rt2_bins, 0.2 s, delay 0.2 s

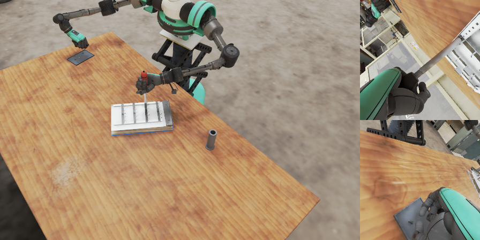R 545 -395 39, 4 2 -100, -46 89 0, 2, tips 17 34 106, 18 59 108, 6 43 74, -10 41 66, -21 39 60. L 694 265 165, 99 0 -11, 2 99 16, 0, tips 35 -64 103, 20 -38 67, 5 -36 68, -9 -32 63, -22 -31 61. Base. Camera 1405 1048 1115, -55 -39 -74, -63 77 6

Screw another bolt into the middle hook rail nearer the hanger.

0 128 128 128 128 128 128 251 128 128 128 128 128 128 128 128 128 128 128 128 128 128 128 128 128 127 128 128 128 255 128 128 128 128 128 128 128 128 128 128 128 128 128 128 128 128 128 128
